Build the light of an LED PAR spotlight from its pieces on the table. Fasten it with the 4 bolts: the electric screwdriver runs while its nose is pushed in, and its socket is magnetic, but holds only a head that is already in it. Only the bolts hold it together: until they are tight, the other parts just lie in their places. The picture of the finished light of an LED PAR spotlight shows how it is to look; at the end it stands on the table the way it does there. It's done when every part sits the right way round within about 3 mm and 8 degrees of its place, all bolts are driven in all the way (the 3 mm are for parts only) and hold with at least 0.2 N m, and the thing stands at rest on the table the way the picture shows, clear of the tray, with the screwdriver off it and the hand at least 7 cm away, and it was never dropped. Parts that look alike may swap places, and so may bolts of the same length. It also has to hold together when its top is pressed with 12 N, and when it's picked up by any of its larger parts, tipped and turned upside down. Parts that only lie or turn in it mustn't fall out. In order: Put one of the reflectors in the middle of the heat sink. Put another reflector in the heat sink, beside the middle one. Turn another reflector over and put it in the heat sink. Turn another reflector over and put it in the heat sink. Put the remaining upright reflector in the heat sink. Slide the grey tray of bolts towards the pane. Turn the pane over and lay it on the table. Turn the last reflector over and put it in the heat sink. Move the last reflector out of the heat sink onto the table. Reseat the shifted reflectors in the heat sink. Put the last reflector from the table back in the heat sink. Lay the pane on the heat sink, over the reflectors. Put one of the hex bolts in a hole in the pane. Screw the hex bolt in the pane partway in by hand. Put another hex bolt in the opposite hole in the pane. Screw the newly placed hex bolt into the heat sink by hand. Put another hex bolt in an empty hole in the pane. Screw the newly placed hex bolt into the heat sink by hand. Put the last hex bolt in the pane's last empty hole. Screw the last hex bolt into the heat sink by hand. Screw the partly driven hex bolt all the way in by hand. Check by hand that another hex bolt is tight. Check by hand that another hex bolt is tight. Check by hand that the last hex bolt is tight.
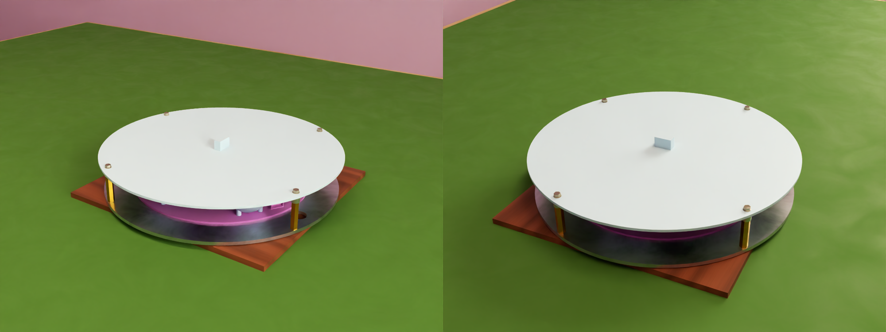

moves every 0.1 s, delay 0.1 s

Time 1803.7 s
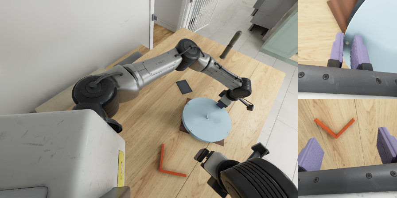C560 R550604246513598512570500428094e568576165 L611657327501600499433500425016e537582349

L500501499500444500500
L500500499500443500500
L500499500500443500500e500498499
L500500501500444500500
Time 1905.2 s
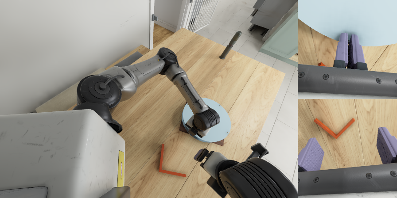C560 R550605246513598512570500428094e568577164 L560657289501600501555500416005e520598360

L499501500500556501500
L500501499500556501500
L500501499500556501500
L500501499500557501500e505490500
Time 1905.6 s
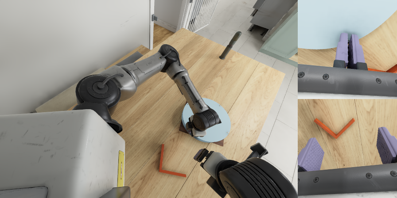C560 R550605246513598512570500428094e568577164 L559658289502600500478500402005e521595360

L500501499500557501500
L500501499500556501500
L500501499500556501500
L501501499500557501500e506489498
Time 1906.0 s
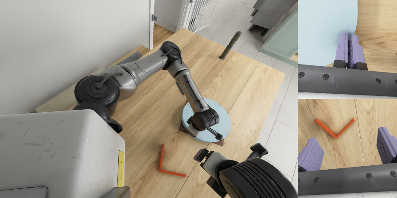C560 R550605246513598512570500428094e568577164 L559658289501600498414500448005e523591360

L501501499500557500500
L501501499500556500500
L501501499501556500500
L500501499500556500500e506490498
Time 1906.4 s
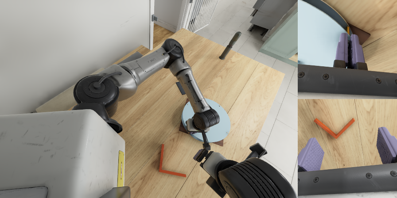C560 R550605246513598512570500428094e568577164 L559658289499600498403500526005e525588360

L500501499500556499500
L500501499500556500500
L500501499500557500500
L500501499500557500500
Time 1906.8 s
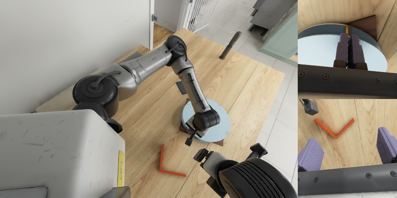C560 R550605246513598512570500428094e568577164 L559658289498600499452500588005e527584359

L500501499499556500500e505490497
L500501499500556500500
L500502499500556500500
L500502499500556500514
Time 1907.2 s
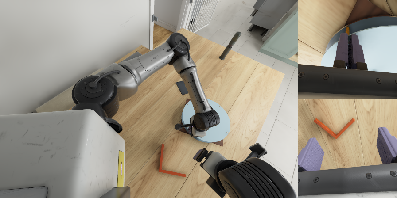C560 R550606246513598512570500428094e568577164 L559658290498600500530501595005e529580358

L500502499500542500511
L500502499500520500500
L500501500500505500500
hold
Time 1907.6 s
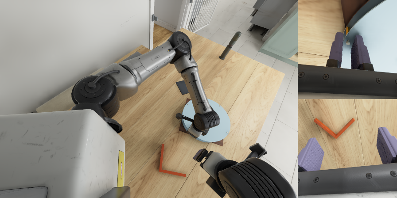C560 R550606246513598512570500428094e568577164 L559659289498600500564501577016e530579357

L500499500500488500500
L499499500500469500500e498502502
L499499501500456500500
L500499501500451500500
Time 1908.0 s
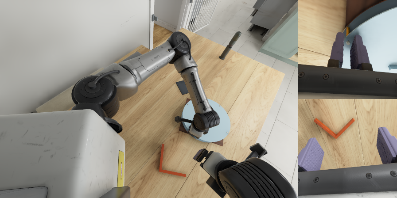C560 R550605246513598512570500428094e568577164 L559658290498600500532501595016e529580358

L500500500500451500500
L500500500500451500500
L500500500500451500500e497506502
L500500500500452500500
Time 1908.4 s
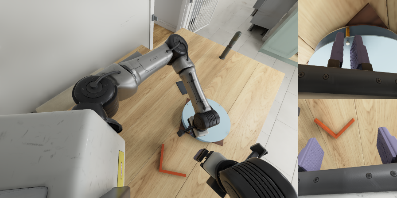C560 R550605246513598512570500428094e568577164 L559658289498600499463501593016e527583359

L500500500500452500500
L500500500500451500500
L500500500500451500500
L500500500500452500500e498505500
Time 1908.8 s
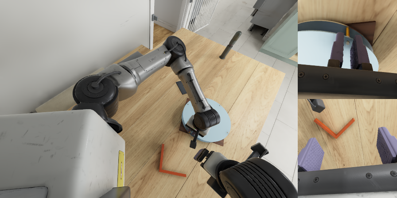C560 R550605246513598512570500428094e568577165 L559657289499600498412500548016e525586360

L500500500500464500500
L500500500500482500500
hold
hold
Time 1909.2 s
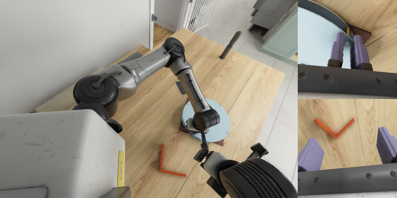C560 R550605246513598512570500428094e568577165 L559657289500600498401500516016e525587360

hold
hold
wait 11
L500500500500494500500
L500500500500486500500
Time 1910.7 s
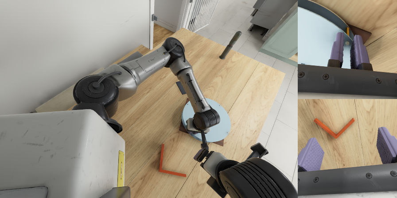C560 R550605246513598512570500428094e568577165 L559657289500600498401500514016e525587360

L500500500500471500500
L500500500500457500500
L499500500500449500500
L500500500500448500500e497507500
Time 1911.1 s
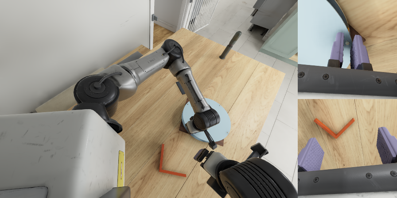C560 R550605246513598512570500428094e568577165 L559657289501600498408500460016e524590360

L500500500500448500500
L501500500500447500500
L500500500500447500500
L500500500500447500500e497507499
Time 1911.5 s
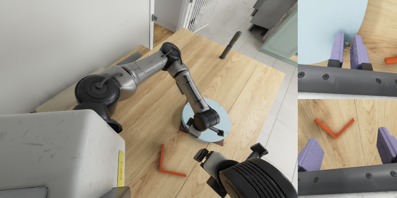C560 R550605246513598512570500428094e568577165 L560657289502600499460500408016e522594360

L500500500500448500500
L500501500500448500500
L499501499500447500500
L499500499500448500500e497507500
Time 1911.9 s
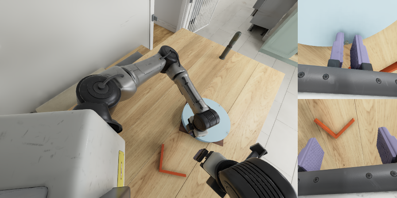C560 R550605246513598512570500428094e568577164 L560658289501600501534500406016e521598360

L500499499500448500500
L500499500500447500500
L499501500500447500500
L500501500500450500500e496508500
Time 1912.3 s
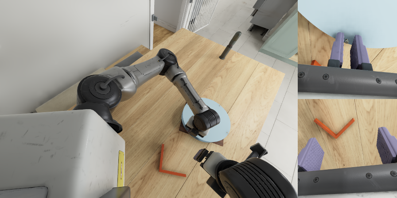C560 R550605246513598512570500428094e568577164 L559658289500600501589500455016e519601359

L500500500500467500500
L501499500500486500500
L500500500
hold
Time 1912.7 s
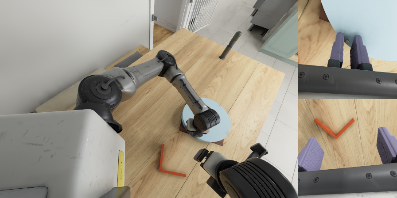C560 R550605246513598512570500428094e568577165 L559658290499600501599501483016e519602359

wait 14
L500500500500500499484
hold
hold
hold
